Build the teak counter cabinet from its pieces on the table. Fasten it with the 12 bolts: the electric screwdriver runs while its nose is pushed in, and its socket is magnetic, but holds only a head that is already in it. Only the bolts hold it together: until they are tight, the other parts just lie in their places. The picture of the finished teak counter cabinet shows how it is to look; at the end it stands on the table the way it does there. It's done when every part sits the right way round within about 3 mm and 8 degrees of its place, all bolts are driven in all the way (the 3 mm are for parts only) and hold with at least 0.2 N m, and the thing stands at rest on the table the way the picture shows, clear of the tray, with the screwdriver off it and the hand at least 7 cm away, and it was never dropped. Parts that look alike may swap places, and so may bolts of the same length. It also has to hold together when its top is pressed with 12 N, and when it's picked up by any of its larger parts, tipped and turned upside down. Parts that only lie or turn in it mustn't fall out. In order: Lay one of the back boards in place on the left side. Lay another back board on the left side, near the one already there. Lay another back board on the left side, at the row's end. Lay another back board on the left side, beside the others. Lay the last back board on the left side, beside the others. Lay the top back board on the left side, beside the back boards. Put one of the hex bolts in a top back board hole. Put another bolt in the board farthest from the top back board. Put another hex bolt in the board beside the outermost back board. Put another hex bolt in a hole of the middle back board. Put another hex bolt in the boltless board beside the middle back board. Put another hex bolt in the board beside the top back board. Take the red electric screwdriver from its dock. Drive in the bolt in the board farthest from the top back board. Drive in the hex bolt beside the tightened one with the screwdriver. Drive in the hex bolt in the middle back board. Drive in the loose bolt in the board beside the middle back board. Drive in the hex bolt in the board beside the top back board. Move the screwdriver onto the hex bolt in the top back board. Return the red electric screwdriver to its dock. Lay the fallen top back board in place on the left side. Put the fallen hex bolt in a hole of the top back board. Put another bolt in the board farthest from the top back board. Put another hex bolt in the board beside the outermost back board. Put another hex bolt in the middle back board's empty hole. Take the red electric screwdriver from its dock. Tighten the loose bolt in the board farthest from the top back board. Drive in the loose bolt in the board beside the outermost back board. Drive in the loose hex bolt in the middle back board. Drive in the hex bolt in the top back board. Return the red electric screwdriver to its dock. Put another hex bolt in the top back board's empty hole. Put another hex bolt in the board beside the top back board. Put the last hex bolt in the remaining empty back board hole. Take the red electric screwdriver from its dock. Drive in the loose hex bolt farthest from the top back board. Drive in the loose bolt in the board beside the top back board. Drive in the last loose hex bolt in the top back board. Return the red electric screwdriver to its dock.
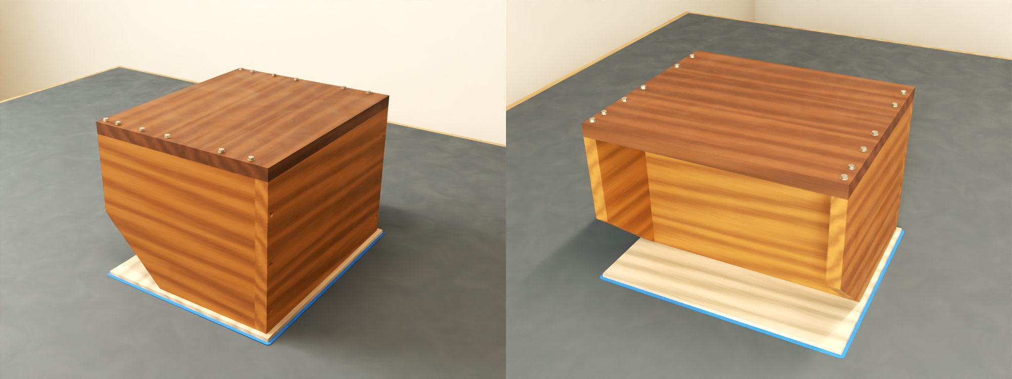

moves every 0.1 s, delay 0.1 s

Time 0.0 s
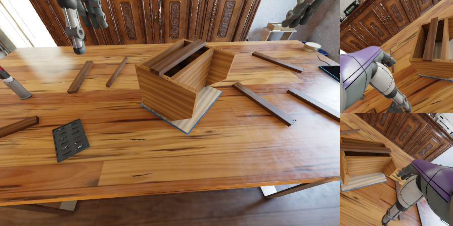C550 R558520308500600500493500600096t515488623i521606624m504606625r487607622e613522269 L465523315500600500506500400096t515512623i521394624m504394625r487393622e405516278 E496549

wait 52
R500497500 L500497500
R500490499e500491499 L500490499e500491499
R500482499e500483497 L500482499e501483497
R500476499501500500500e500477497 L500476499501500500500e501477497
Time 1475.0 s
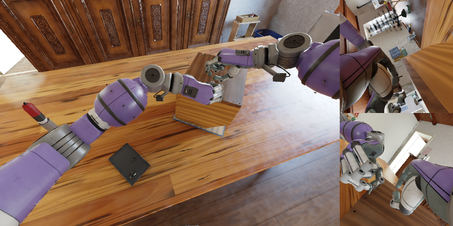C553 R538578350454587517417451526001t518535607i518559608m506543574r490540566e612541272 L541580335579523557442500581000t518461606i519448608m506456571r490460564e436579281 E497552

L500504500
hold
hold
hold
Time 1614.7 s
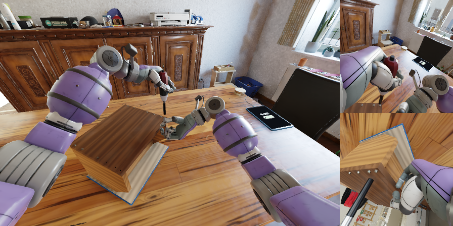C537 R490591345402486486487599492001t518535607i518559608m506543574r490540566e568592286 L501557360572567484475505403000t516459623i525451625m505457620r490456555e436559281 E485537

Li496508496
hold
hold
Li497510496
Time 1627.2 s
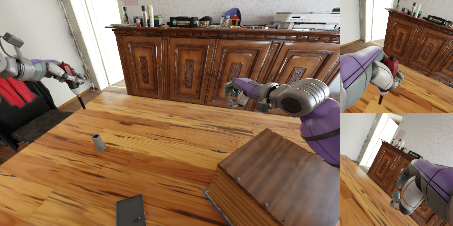C537 R555568360475585546477448582001t518535607i518559608m506543574r490540566e612572262 L418551366566567535543505410000t516459623i525451625m505457620r490456555e402557261 E485537

hold
Li496509496
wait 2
Li497511495
hold
E507500
Li497509496 E530501
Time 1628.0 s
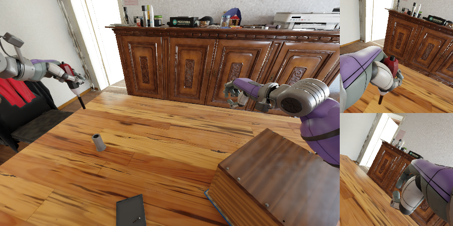C537 R555568360475585546477448583001t518535607i518559608m506543574r490540566e612572262 L418551366566567535543505410000t516459623i524452625m505457620r490456555e402557262 E485537

E562502
E592504
E608504
E605504
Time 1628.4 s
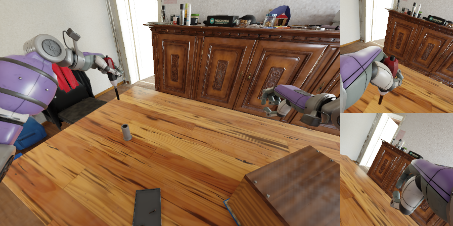C538 R589568340488585551500448586001t518535607i518559608m506543574r490540566e617572231 L459551383573567516517505402000t516459623i523451625m505457620r490456555e415557287 E500537

E581503
hold
hold
hold
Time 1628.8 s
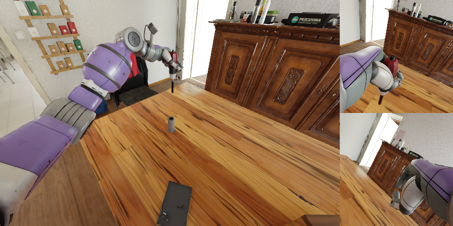C539 R621568305506585552528448581001t518535607i518559608m506543574r490540566e612572193 L512551389574567491484505401000t516459623i523451625m505457620r490456555e439557312 E519538

hold
hold
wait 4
L500503500
L499508500
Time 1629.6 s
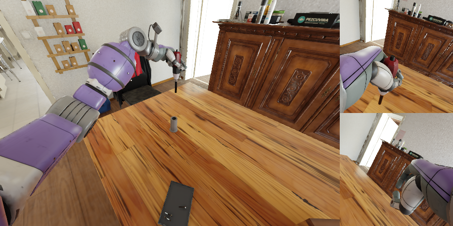C539 R622568304506585552529448580001t518535607i518559608m506543574r490540566e612572191 L514551389574567490482505402000t516459623i523451625m505457620r490456555e440557313 E520538

L499517500
L499525500
L499533500
L499535500
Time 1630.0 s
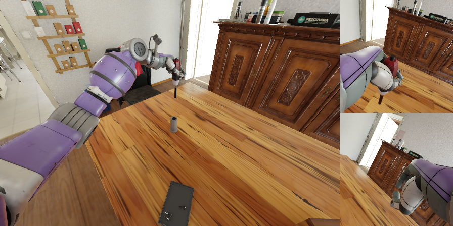C539 R622568304506585552529448580001t518535607i518559608m506543574r490540566e612572191 L514560389574567490482505402000t516459623i523451625m505457620r490456555e439561311 E520538

L499534500
L499532500
L498530500
L499527500
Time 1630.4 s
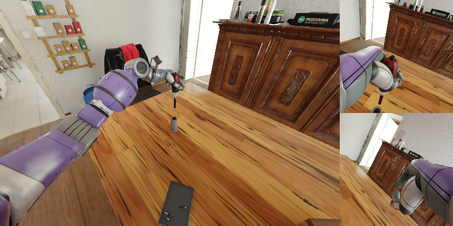C539 R622568304506585552529448580001t518535607i518559608m506543574r490540566e612572191 L513575389574567490482505402000t516459623i523451625m505457620r490456555e438568308 E520538

L499521500500499500500
L499515499
L500507499
hold
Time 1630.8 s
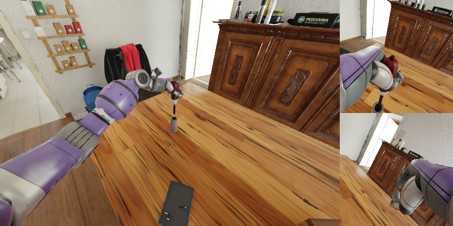C539 R622568304506585552529448580001t518535607i518559608m506543574r490540566e612572191 L513584389574567491483505402000t516459623i523451625m505457620r490456555e438572306 E520538

hold
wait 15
L500500500
L499502499
L499506499
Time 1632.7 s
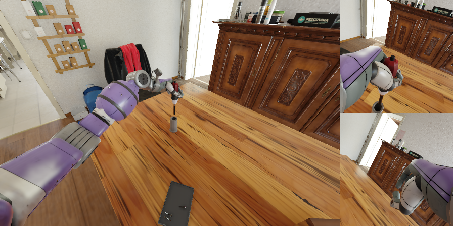C539 R622568304506585552529448580001t518535607i518559608m506543574r490540566e612572191 L513584389574567491483505402000t516459623i523451625m505457620r490456555e438573306 E520538

L499510500499500500500
L499514500
L499519500499500501500
L500522500
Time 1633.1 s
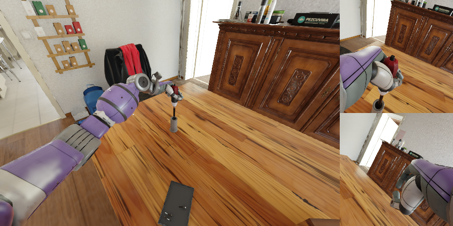C539 R622568304506585552529448580001t518535607i518559608m506543574r490540566e612572191 L513588389574567490483504401000t516459623i523451625m505457620r490456555e438574305 E520538

L500521500
L499521500500500500500
L500521499
L501517500
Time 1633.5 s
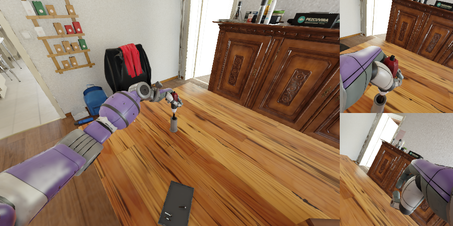C539 R622568304506585552529448580001t518535607i518559608m506543574r490540566e612572191 L512598389573567489483503401000t516459623i523451625m505457620r490456555e440577303 E520538

L500512500
L499507500
hold
hold
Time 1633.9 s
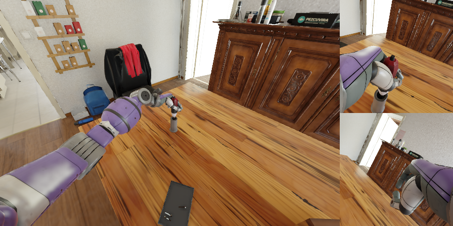C539 R622568304506585552529448580001t518535607i518559608m506543574r490540566e612572191 L513604389574567489483503401000t516459623i523451625m505457620r490456555e441579302 E520538

hold
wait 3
L500500500
L500501500
L500502500
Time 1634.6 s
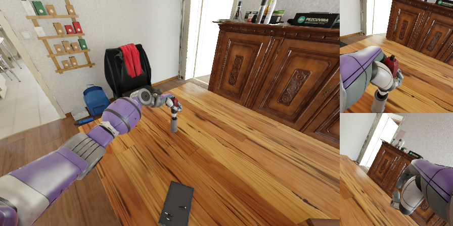C539 R622568304506585552529448580001t518535607i518559608m506543574r490540566e612572191 L513604389574567490483503401000t516459623i523451625m505457620r490456555e441579302 E520538

L500504500
L500504500
L500504500
L500504500
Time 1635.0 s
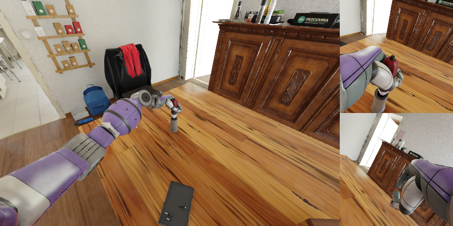C539 R622568304506585552529448580001t518535607i518559608m506543574r490540566e612572191 L513606389574567490483503401000t516459623i523451625m505457620r490456555e442580302 E520538

L500505500
L500505500
L499504500
L499504500
